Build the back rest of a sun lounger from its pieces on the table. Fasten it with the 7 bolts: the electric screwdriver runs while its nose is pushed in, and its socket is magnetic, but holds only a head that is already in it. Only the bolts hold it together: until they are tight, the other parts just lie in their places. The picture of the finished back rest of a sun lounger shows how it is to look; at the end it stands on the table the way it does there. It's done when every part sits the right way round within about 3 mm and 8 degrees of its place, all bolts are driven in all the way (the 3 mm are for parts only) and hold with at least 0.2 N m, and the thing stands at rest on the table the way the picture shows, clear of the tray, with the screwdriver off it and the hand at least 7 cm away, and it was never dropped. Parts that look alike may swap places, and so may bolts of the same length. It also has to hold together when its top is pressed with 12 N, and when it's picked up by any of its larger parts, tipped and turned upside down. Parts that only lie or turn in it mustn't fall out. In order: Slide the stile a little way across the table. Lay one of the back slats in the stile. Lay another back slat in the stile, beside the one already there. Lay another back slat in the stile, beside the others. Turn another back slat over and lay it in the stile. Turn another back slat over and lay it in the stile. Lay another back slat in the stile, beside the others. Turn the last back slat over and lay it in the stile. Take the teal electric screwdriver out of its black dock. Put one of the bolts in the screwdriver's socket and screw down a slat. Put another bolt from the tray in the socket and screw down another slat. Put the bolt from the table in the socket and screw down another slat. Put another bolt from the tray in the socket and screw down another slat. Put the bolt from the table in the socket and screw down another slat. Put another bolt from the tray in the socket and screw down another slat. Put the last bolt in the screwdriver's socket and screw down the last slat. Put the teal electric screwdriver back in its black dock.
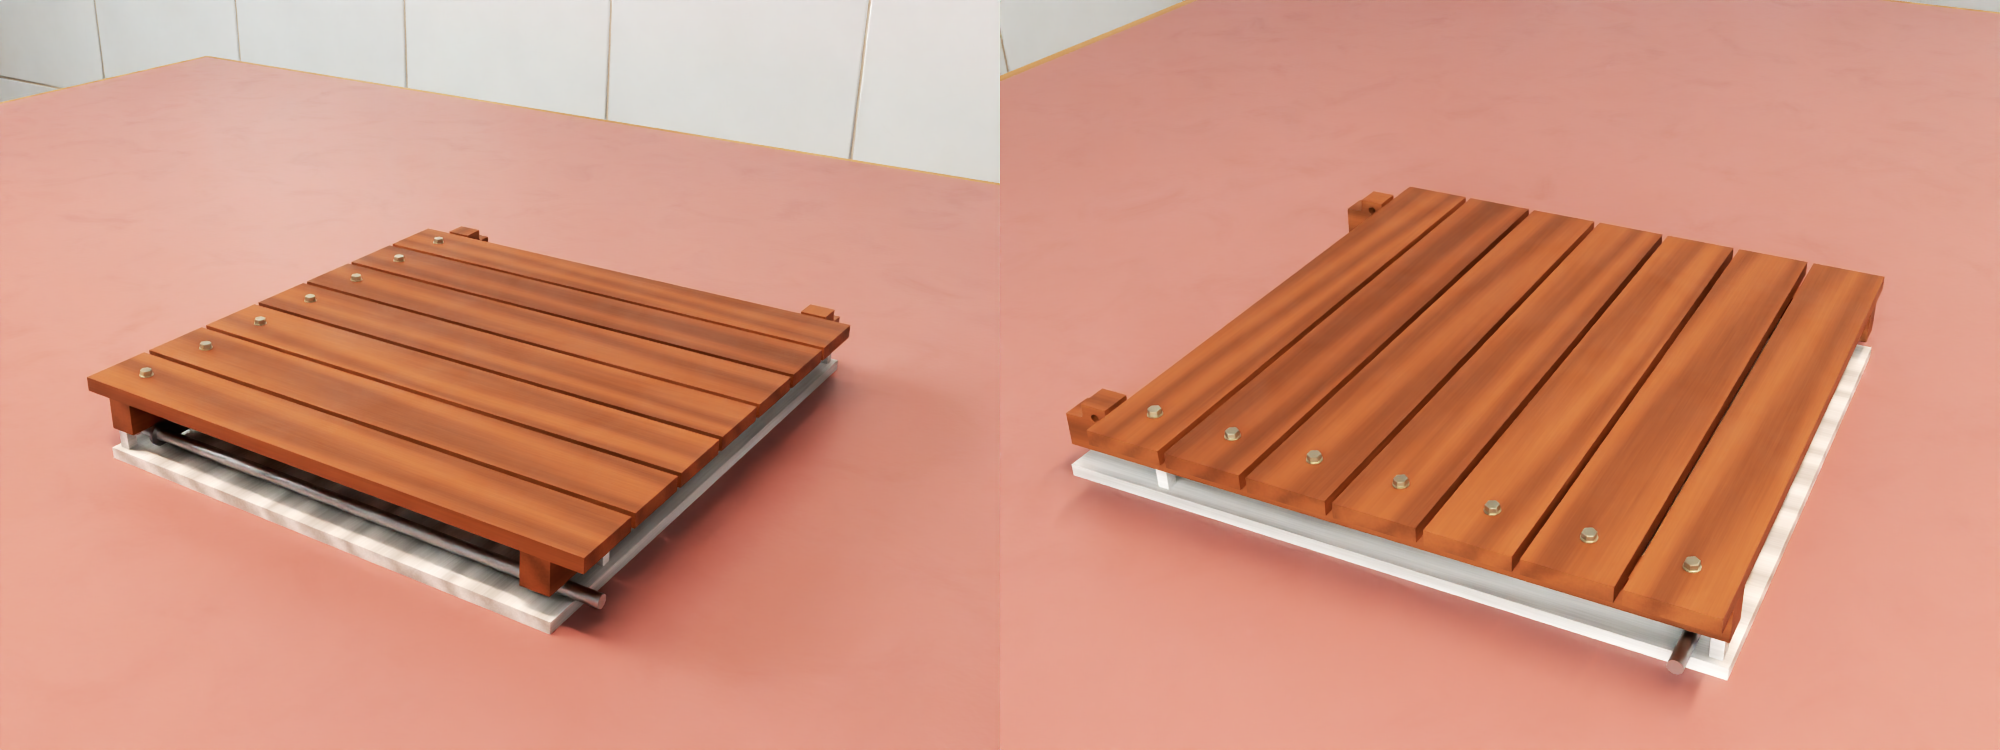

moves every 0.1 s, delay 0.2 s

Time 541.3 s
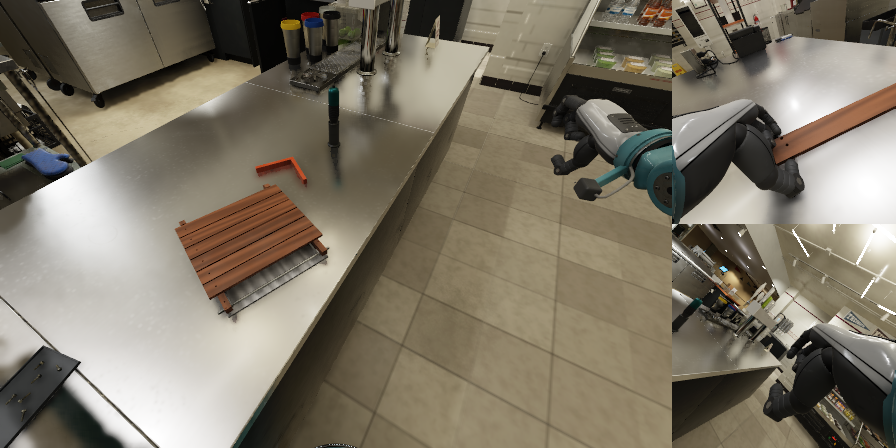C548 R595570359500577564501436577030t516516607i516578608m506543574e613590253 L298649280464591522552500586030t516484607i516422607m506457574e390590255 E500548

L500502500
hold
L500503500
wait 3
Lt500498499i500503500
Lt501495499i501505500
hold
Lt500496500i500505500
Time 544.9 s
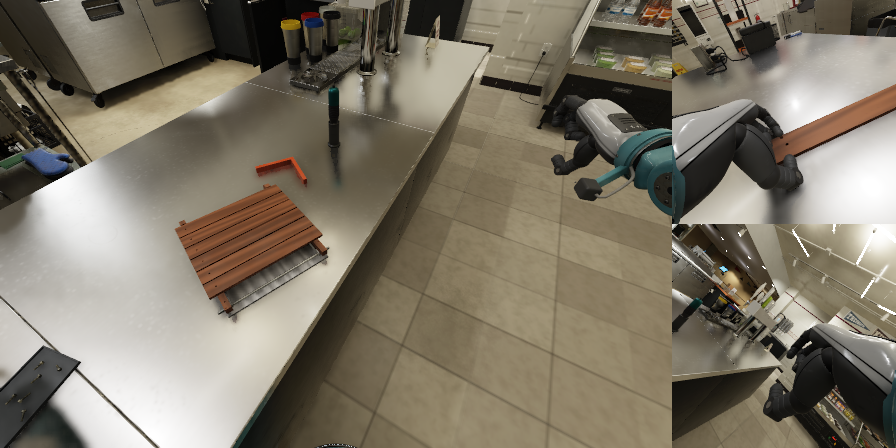C548 R595570359500577564501436577030t516516607i516578608m506543574e613590253 L309650267464591522552500585020t517478607i518430608m506455563e404606239 E500548

L520501477
L520501477
L519501477
L519501477
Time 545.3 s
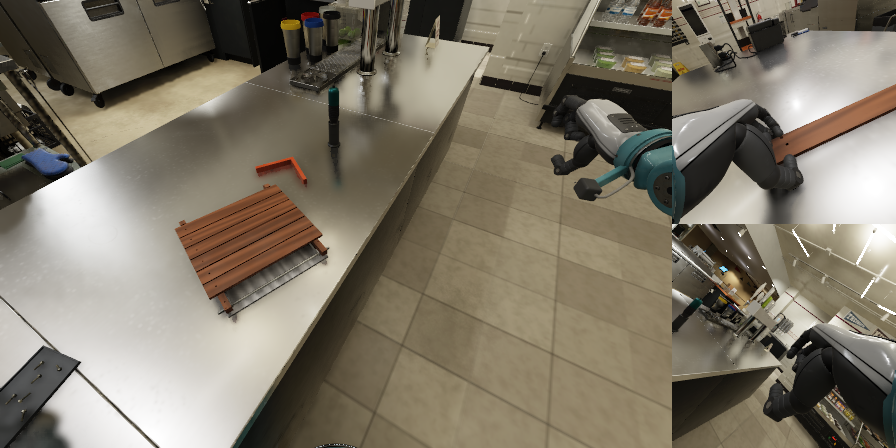C548 R595570359500577564501436577030t516516607i516578608m506543574e613590253 L319650256464591522552500585020t517478607i518430608m506455563e413610229 E500548

L519501478t501491497e519504479
L519501478
L518501478
L518501479
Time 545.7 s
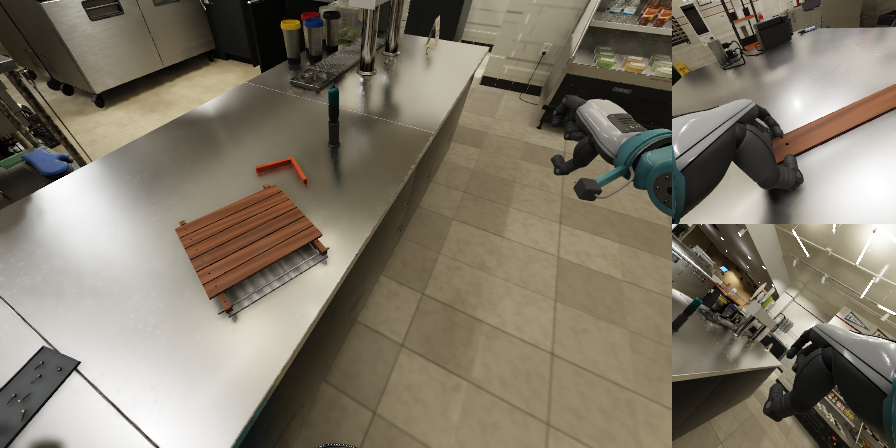C548 R595570359500577564501436577030t516516607i516578608m506543574e613590253 L327650246464591522552500585020t517478607i518430608m506455563e421613220 E500548

L517500480
L516500482t500494498i501506498
L511500486t500499500i500501500
L507500491t500501500i500499500
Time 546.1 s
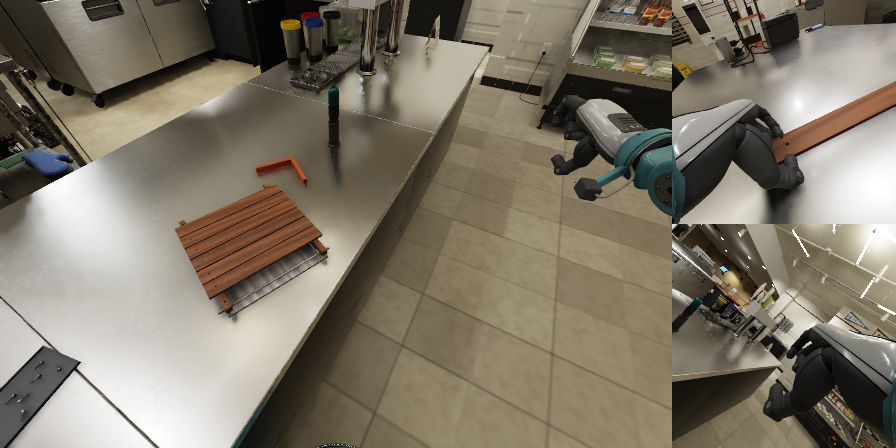C548 R595570359500577564501436577030t516516607i516578608m506543574e613590253 L335650237464591522552500585020t518478607i518430608m506455563e430613213 E500548

Lt500502500i500498500
L501501499t500503500i500498500
Lt499503500i499498500
L500499500t498506501i499494500m500501503
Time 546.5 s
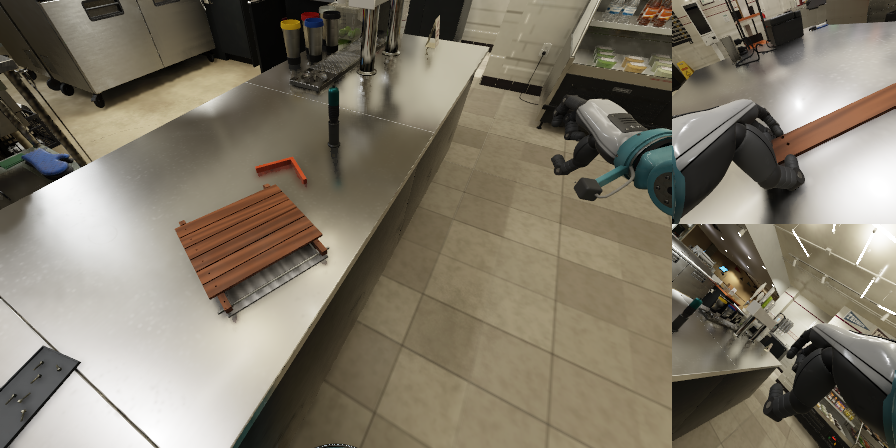C548 R595570359500577564501436577030t516516607i516578608m506543574e613590253 L338650233464591522552500585022t518479607i518428608m506455563e434613210 E500548

L500496500t498504500i498493499m500501507
L499492500t497502500m500502507e497499497
L499486500t499500500i499499500m500500506
L500483500m500500505
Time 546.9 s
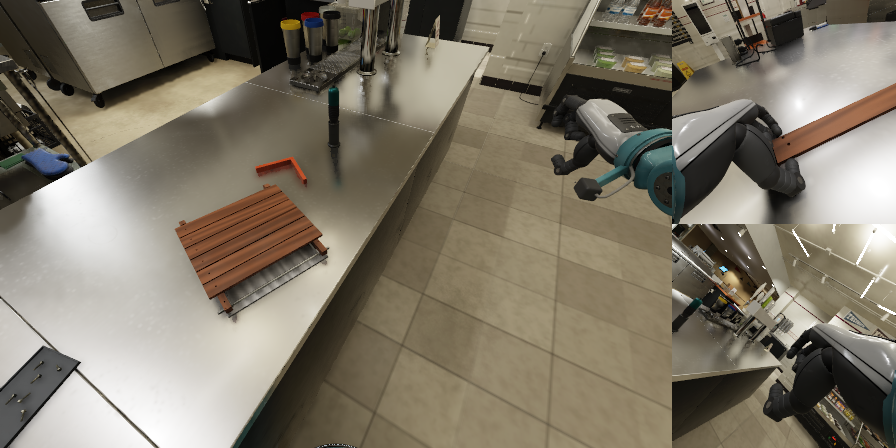C548 R595570359500577564501436577030t516516607i516578608m506543574e613590253 L339649233464591522552500585029t517484607i517424608m506456565e434613210 E500548

L500481500t501500500
L499483500
L499487501
L500492501
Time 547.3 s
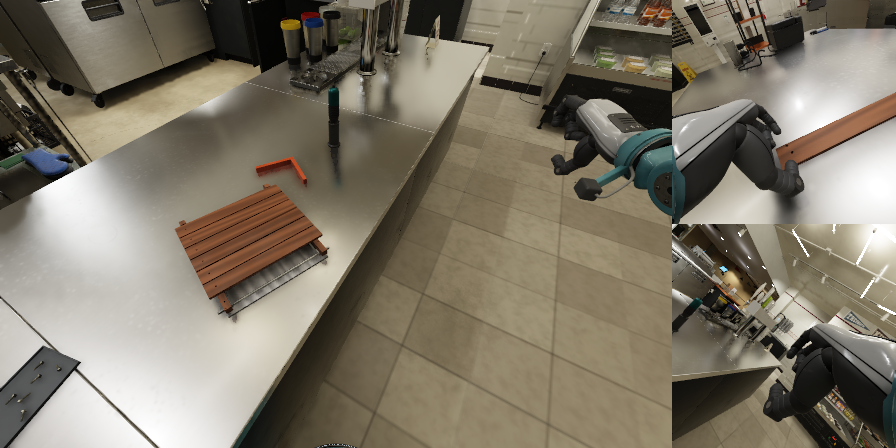C548 R595570359500577564501436577030t516516607i516578608m506543574e613590253 L338643233464591522552500585030t515484607i516422608m506457573e432613209 E500548

L500497500
hold
hold
hold
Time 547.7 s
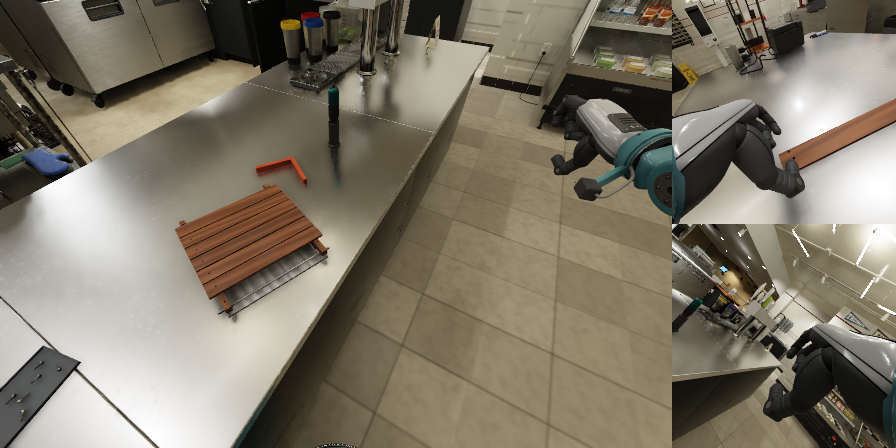C548 R595570359500577564501436577030t516516607i516578608m506543574e613590253 L338638233464591522552500585030t516484607i516422608m506457574e431612209 E500548

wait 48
L498499501499500499500
L494499503498500498500
L487498508497500496500
L481498512496500493500e467496512
L474496516494500490500
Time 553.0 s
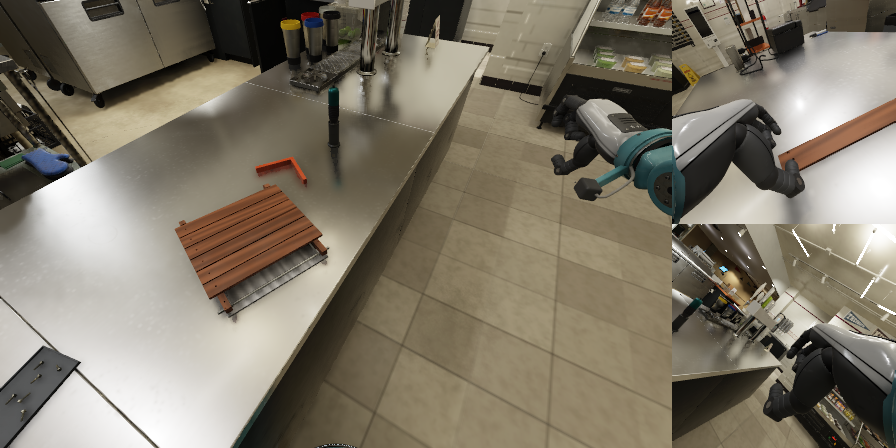C548 R595570359500577564501436577030t516516607i516578608m506543574e613590253 L337638234465592521552500585030t516484607i516422608m506457574e429612210 E500548

L468495519492500487500
L467495519492500486500
L468495518492500487500
L473496516493500489500
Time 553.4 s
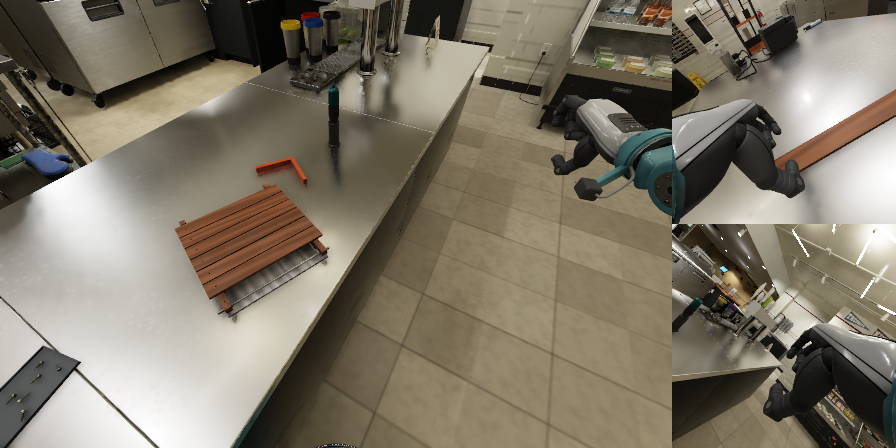C548 R595570359500577564501436577030t516516607i516578608m506543574e613590253 L327637240479597513552500585030t516484607i516422608m506457574e412609218 E500548

L477496514494500492500
L483497510496500494500
L489498507497500496500
L494499504499500498500
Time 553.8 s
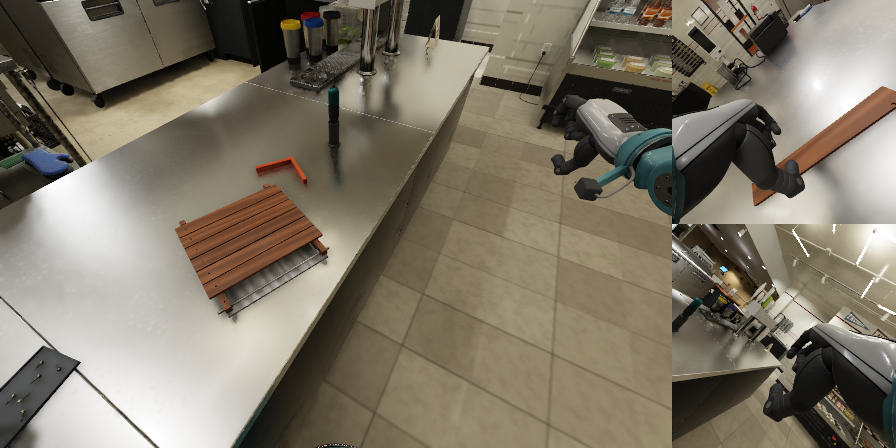C548 R595570359500577564501436577030t516516607i516578608m506543574e613590253 L316636246495600502552501586030t516484607i516422608m506457574e394600230 E500548

hold
hold
hold
hold
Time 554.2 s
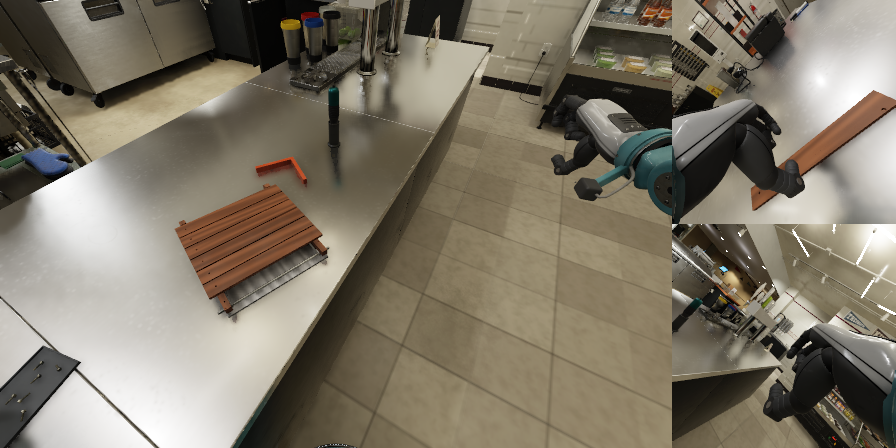C548 R595570359500577564501436577030t516516607i516578608m506543574e613590253 L313635248499600500552501586030t516484607i516422608m506457574e390596234 E500548

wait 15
L500502500
L501505501
L500512501
L499518501499501499500
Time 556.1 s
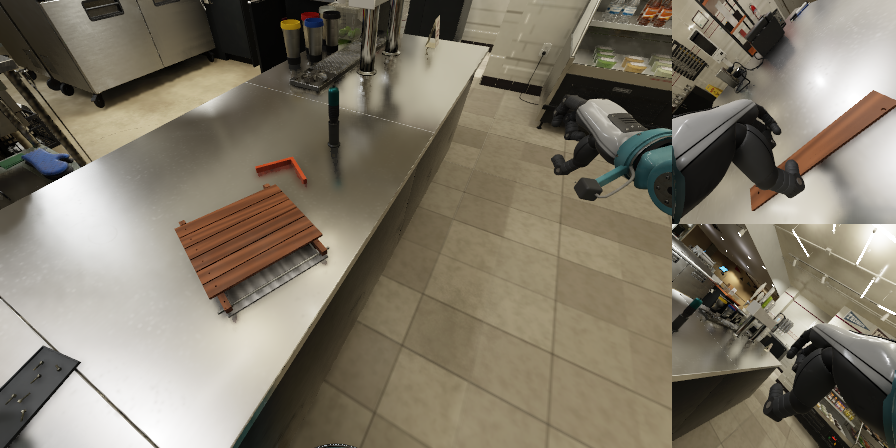C548 R595570359500577564501436577030t516516607i516578608m506543574e613590253 L313635248499600500552501586030t516484607i516422608m506457574e390596234 E500548

L499522501
L500523502
L501520501
L501515500
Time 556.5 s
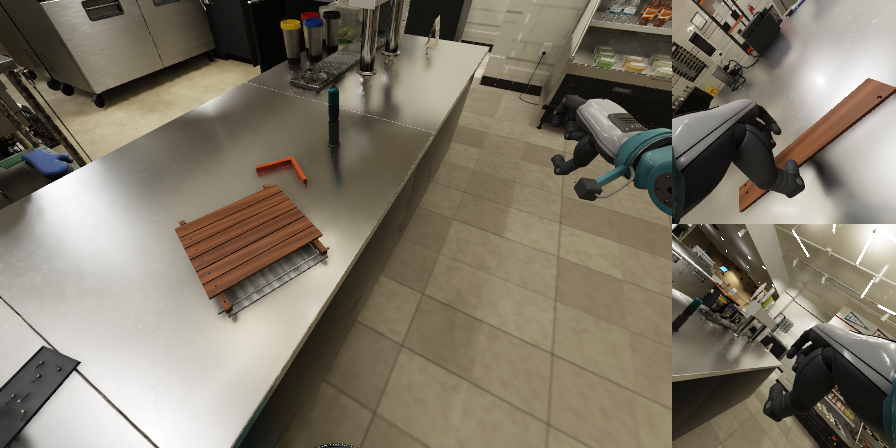C548 R595570359500577564501436577030t516516607i516578608m506543574e613590253 L313644248500600499552501585030t516484607i516422608m506457574e391597235 E500548

L500509500
L500505500
L500502500
hold
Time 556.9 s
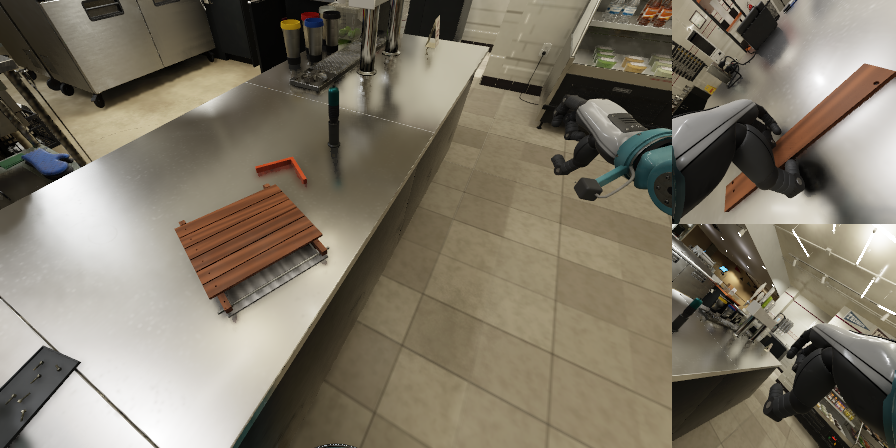C548 R595570359500577564501436577030t516516607i516578608m506543574e613590253 L313649249500600499552501585030t516484607i516422608m506457574e391597236 E500548

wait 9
L500501500
L500502500
L500502500
hold
L500503500
hold
hold
hold
hold
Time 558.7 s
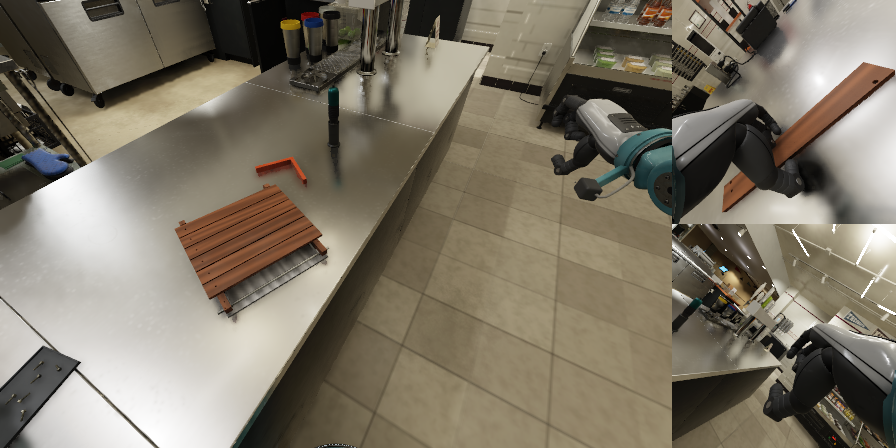C548 R595570359500577564501436577030t516516607i516578608m506543574e612590253 L313650249500600499552501585030t516484607i516422608m506457574e391597236 E500548

Lt501497499i501504500
Lt501496499i501505500
Lt501495500i501505500
Lt500495500i500505500
Lt500497500i500505500
Lt500502500i500505500
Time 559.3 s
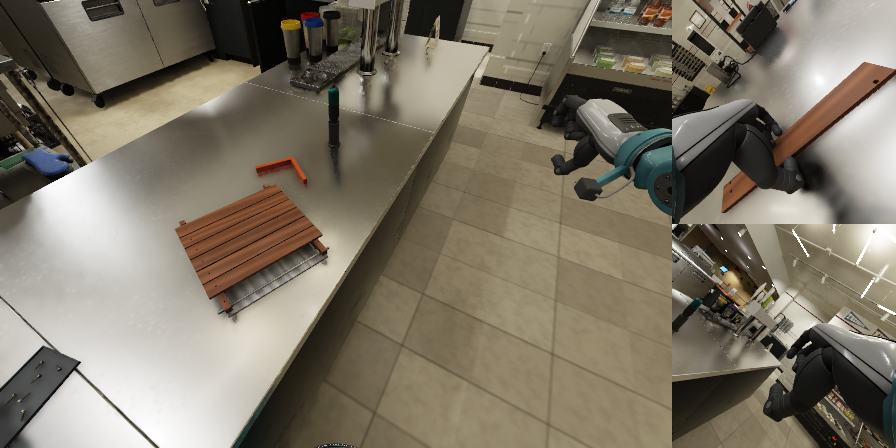C548 R595570359500577564501436577030t516516607i516578608m506543574e613590253 L313650249500600499552501585023t516480606i517427607m506457574e391597236 E500548

L500503500t500501500i500502500
Lt501496499i501505498m500500498
L501503500t501491498i501507497m500500497
Lt501491498m500500497
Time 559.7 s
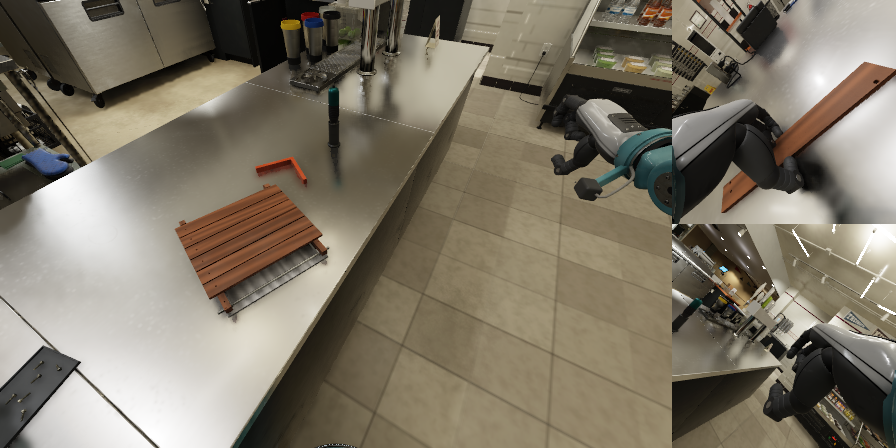C548 R595570359500577564501436577030t516516607i516578608m506543574e613590253 L313650249500600499552501585022t516480606i517430607m506457574e391597236 E500548

Lt501490498i502510497m500500497
Lm500500497
Lm500500497
Lm500500497
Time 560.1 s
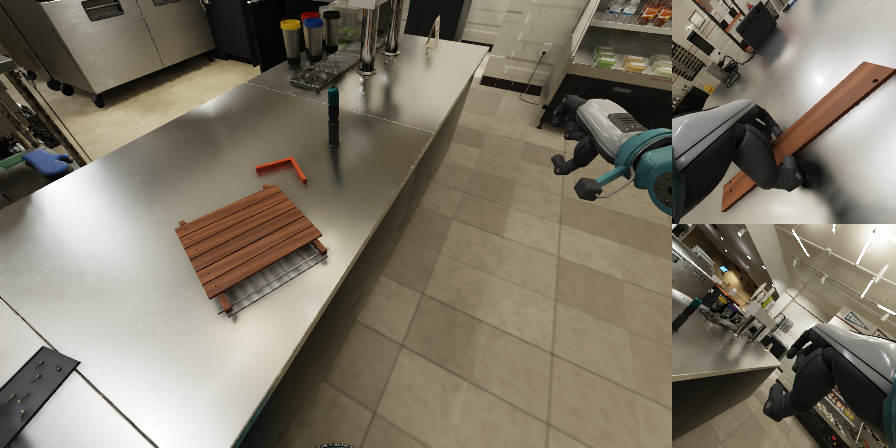C548 R595570359500577564501436577030t516516607i516578608m506543574e612590253 L313650249500600499553501585020t516478606i517430607m506457570e391597236 E500548

Lm500500497
Lm500500497e506503511
Lm500500497
Lm500499498
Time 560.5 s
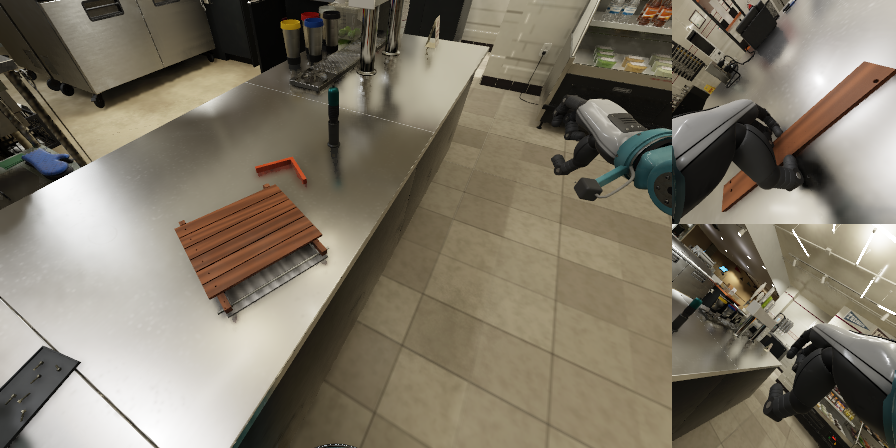C548 R595570359500577564501436577030t516516607i516578608m506543574e612590253 L313650249500600499552501585020t517478607i518430607m506457566e391597236 E500548

hold
Lm500499499
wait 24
Lt501490497
hold
hold
hold
hold
hold
hold
hold
hold
hold
hold
R495500499499499501500 L500502500
R490500498499499503500 L500501500
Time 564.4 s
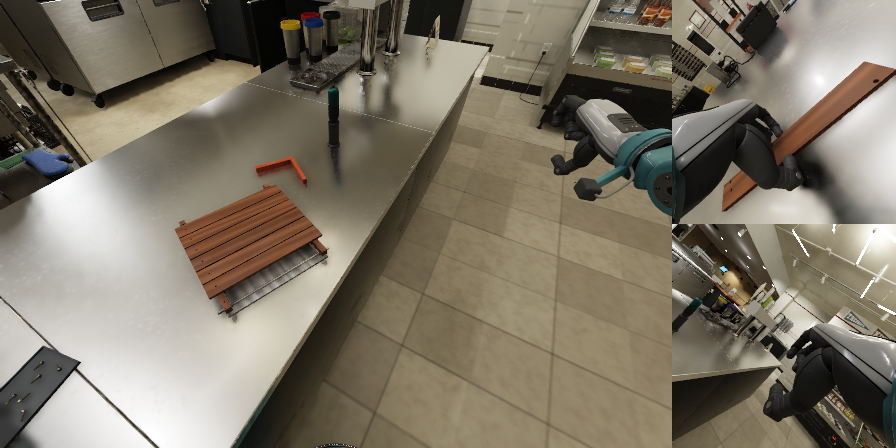C548 R595570359500577564501436577030t516516607i516578608m506543574e612590253 L313650249500600499552501585020t517478607i518430607m506455563e393598239 E500548

R480499498498498507500 L500496500
R471500497496496511500 L500490500
R463501496495495514500 L502482502501501500500
R458501494494494516500 L505477503502502500500
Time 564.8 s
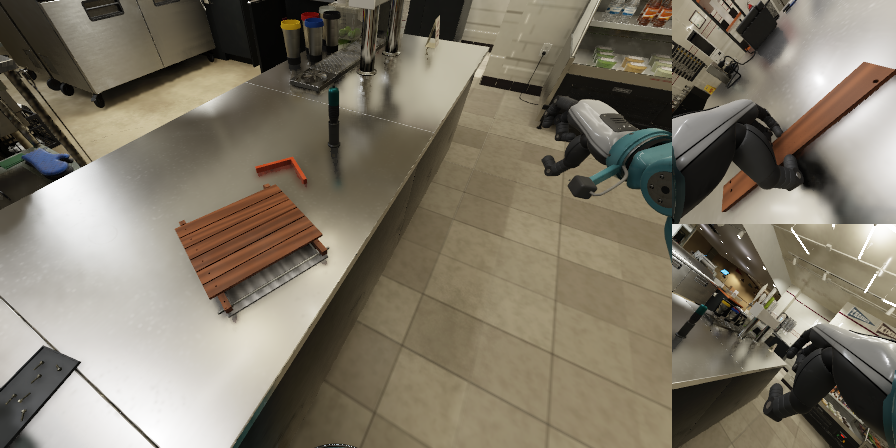C548 R589570358493578562503438578030t516516607i516578608m506543574e611591254 L313649249500600499552501585020t517478607i518430608m506455563e393598239 E500548

R457500493494494517500 L512477506504504499500
R458500493494494516500 L519479510506507497500
R458501494494494516500 L527481515509509497500
R456501494494493517500 L533483518512511496500
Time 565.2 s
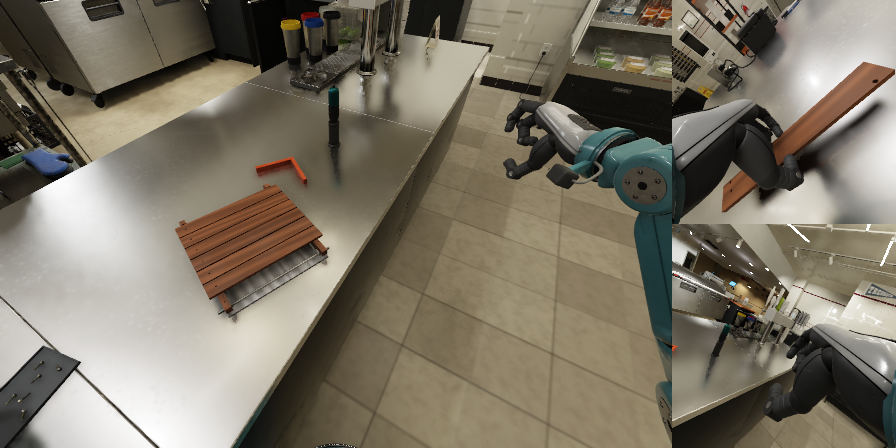C548 R571571356470579554510446584030t516516607i516578608m506543574e605594259 L317640251501600503556497583020t517478607i518430608m506455563e395600237 E500548

R454502495494493517500 L536486520513513496500
R454502495494493517500 L535486521513513496500e520512494
R455502495494494517500 L535486520513513495500
R455503495494494517500 L536486519513513495500
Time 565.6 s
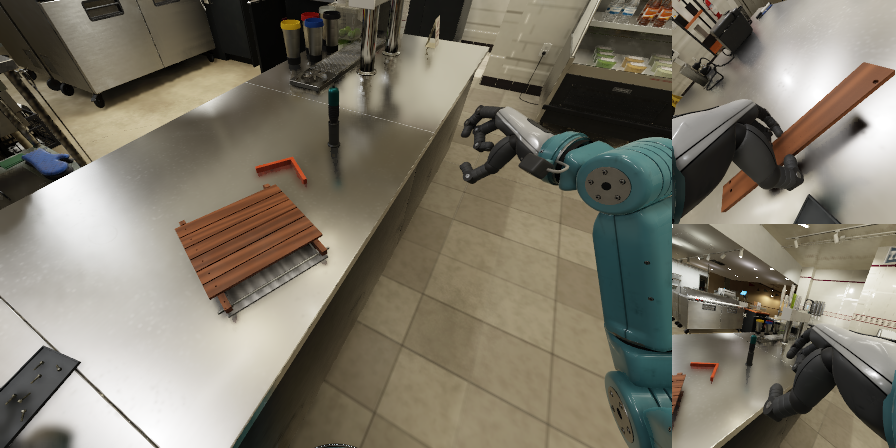C548 R553571353450574545513456589030t516516607i516578608m506543574e596598263 L329633258506598518567483572020t517478607i518430608m506455563e404606235 E500548

R455503494494494518500 L537487520513513495500
R454503493494493518500 L536488521514514495500
R453502494494493517500e473508499 L536487521514514495500
R453502495494494517500e481505500 L536486522513513495500
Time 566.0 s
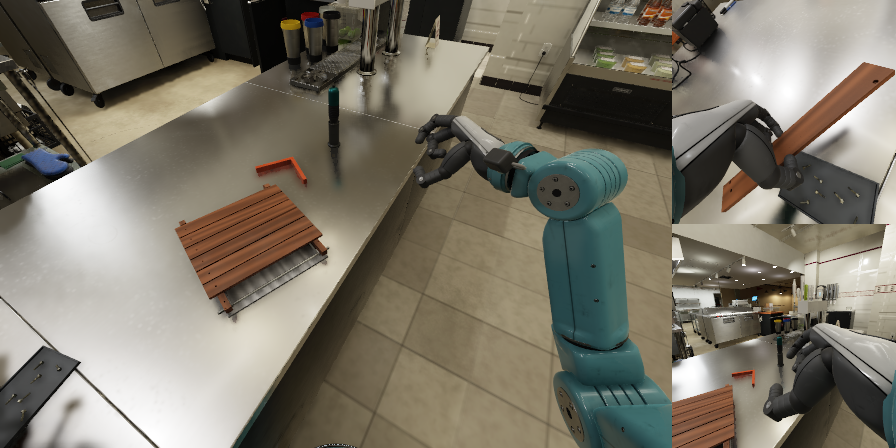C548 R531571350426560531515469594030t516516607i516578608m506543574e584603265 L346626268518592535579465551020t517478607i518430608m506455563e412610234 E500548

R453502496494494517500e490502501 L535486522513513496500e512504498
R454503497494494517500e496500502 L534486522514513496500e506503485
R456503495494494517500e498499502 L534486520514513495500e502501477
R458503493495494516500e498499502 L535487520513513495500e501500475
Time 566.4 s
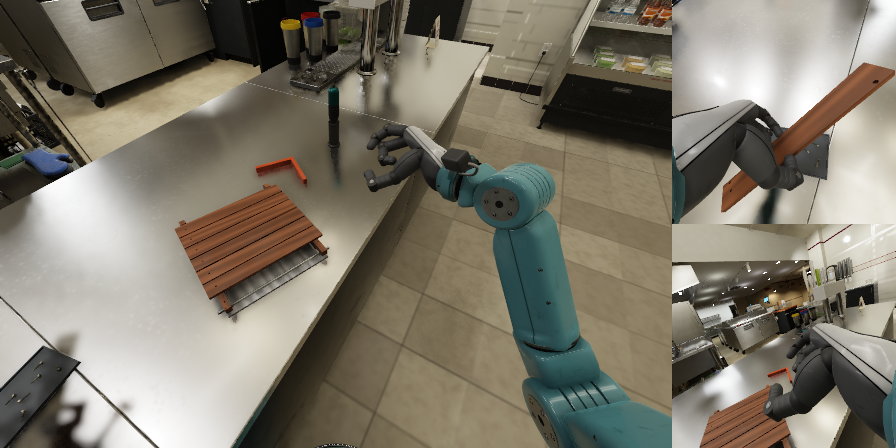C548 R512571347413544520513480597030t516516607i516578608m506543574e575605265 L360621277529584546584455530020t517478607i518430608m506455563e420612235 E500548

R457503493495494516500e496499503 L536488521513514495500e500499475
R455504494494494517500e494498506 L535488523514514495500e498498475
R458505494494494516500e493497507 L534487523514513495500e496497475
R463504495495495514500e492497508 L535487523514513495500e494495476
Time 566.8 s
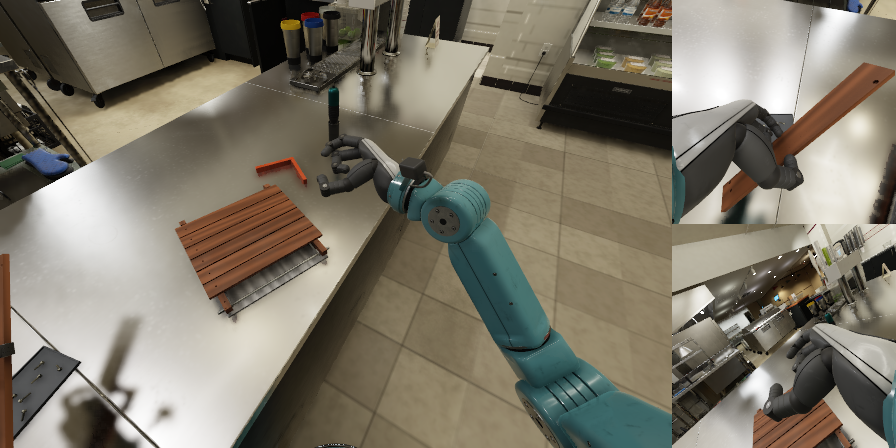C548 R491572344402520508506492599030t516516607i516578608m506543574e574604267 L378614287545571554584446500020t517478607i518430608m506455563e420613225 E500548

R472503497496497510500 L536487523514513495500e493494476
R481501498498498507500 L535487522514513495500e497497486
R490500498 L535487522514513495500e498497491
L535487524514513496500e500499497
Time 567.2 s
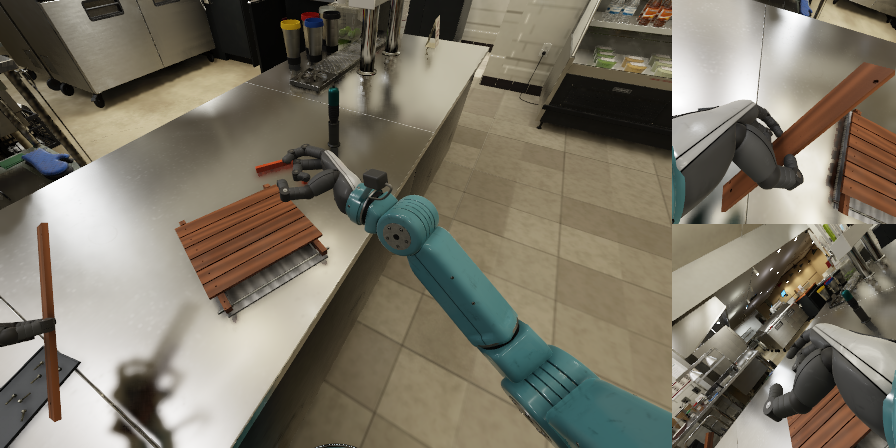C548 R476573342400502501501499600030t516516607i516578608m506543574e570604269 L393608296560557556578443474020t517478607i518430608m506455563e418611215 E500548

R500500500500500500500 L535487524514513496500
L535488524514513495500e505503508
R500500501 L535488523513513495500e499501504
L535487522513513496500
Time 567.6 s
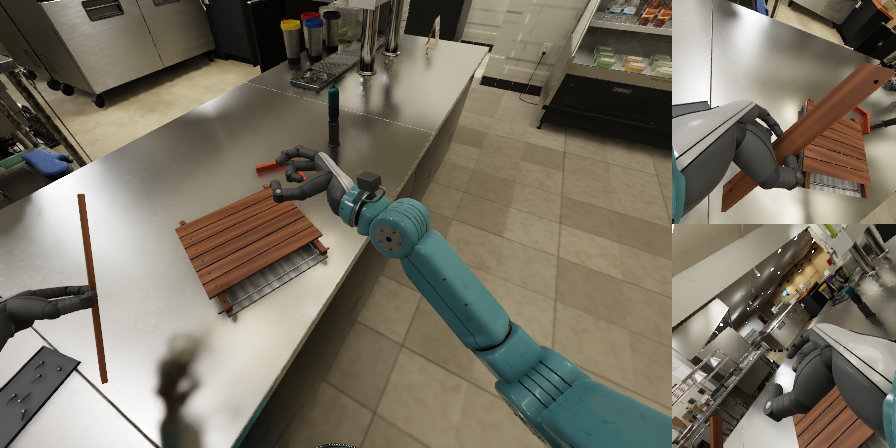C548 R474573342400500500500500600030t516516607i516578608m506543574e568604269 L407603305572544554569446452020t517478607i518430608m506455563e419611214 E500548

L536487523514513496500
L536488524514513496500e504503514
L535488524513513496500e495500512
L535488523513513496500
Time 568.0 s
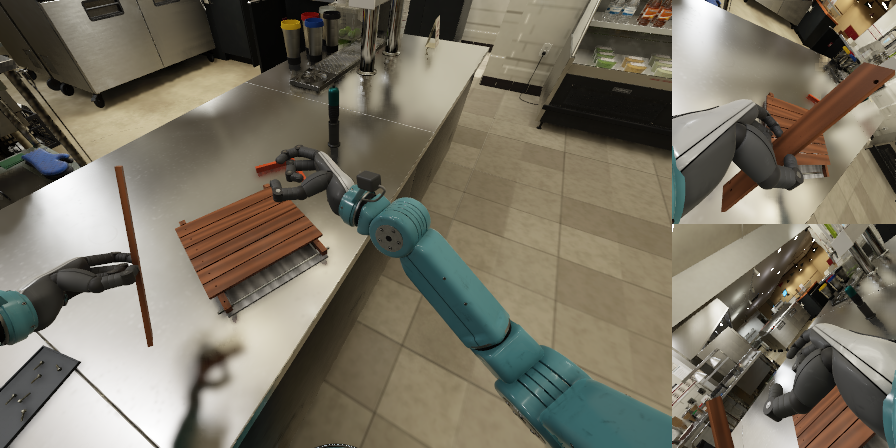C548 R474573342400500500500500600030t516516607i516578608m506543574e568604269 L425596315585527544552456427020t517478607i518430608m506455563e420612218 E500548

L535487523513513496500
L536487523513512496500
L536487523513512496500
L536486523513513496500e499499526
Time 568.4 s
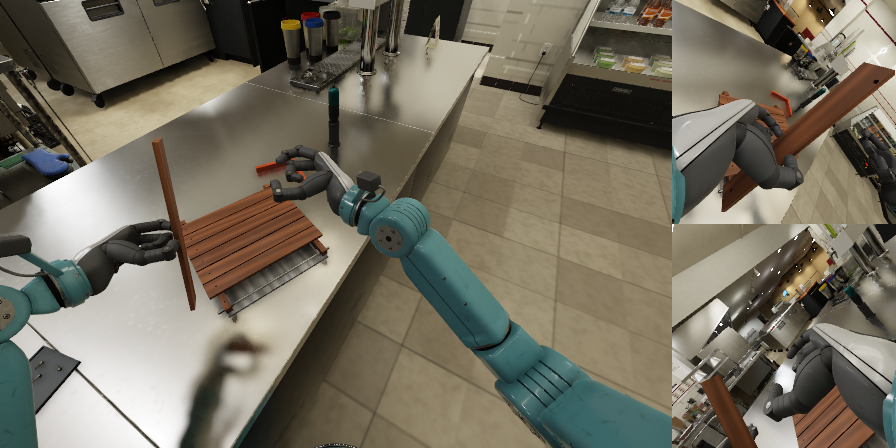C548 R474573342400501500500500600030t516516607i516578608m506543574e568604269 L440590325594515531534469411020t517478607i518430608m506455563e420613225 E500548

L536486524513513496500
L535487525513512496500
L533488523512511496500e506496532
L529489519511510497500e497494527
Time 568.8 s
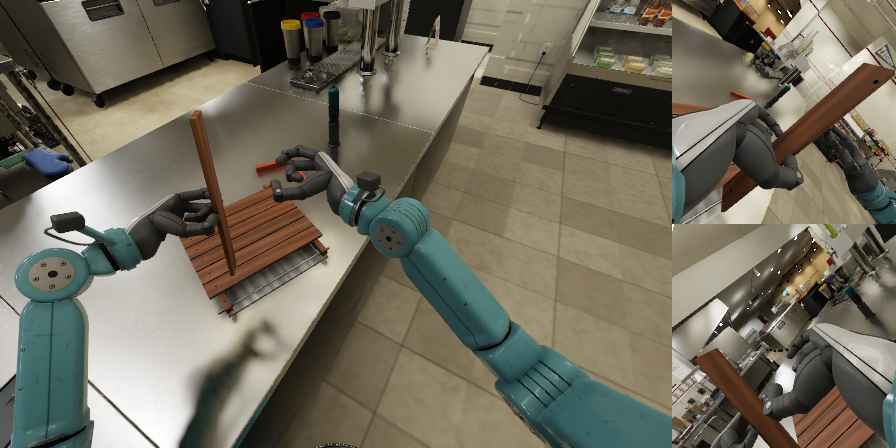C548 R474573342400501500500500600030t516516607i516578608m506543574e568604269 L456584334599505514515485402020t517478607i518430608m506455563e421613237 E500548

L520492514508507498500
L512494509505505499500
L506496505
hold
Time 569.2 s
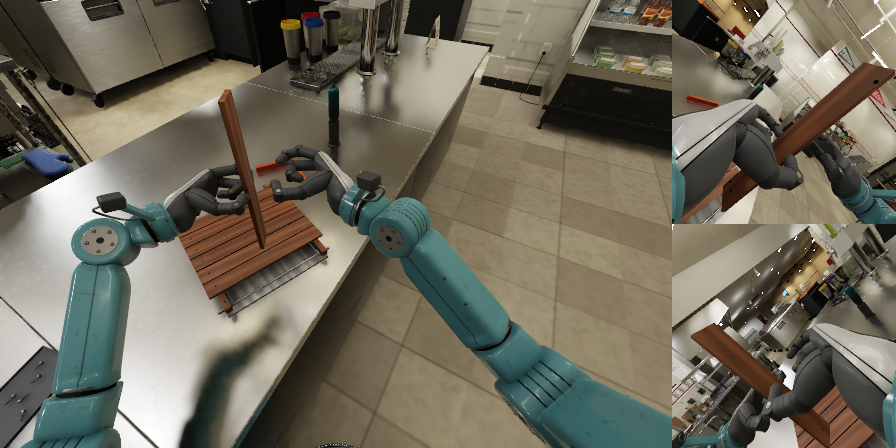C548 R474573342400501500500500600030t516516607i516578608m506543574e568604269 L467580341600500501501499400020t517478607i518430608m506455563e422611249 E500548

L500500500
hold
hold
hold
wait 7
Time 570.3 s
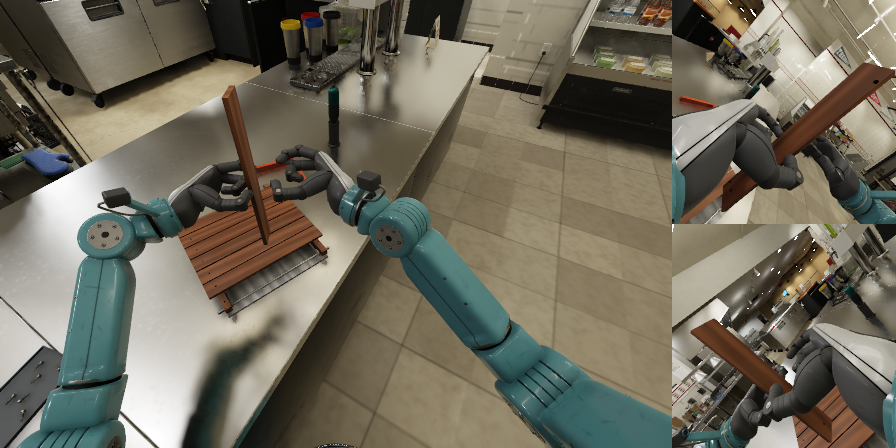C548 R474572342400501500500500600030t516516607i516578608m506543574e568604269 L468579342600500500500500400020t517478607i518430608m506455563e423610251 E500548

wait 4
B502498507
B507493519
B513488534
B518484547
B522481557
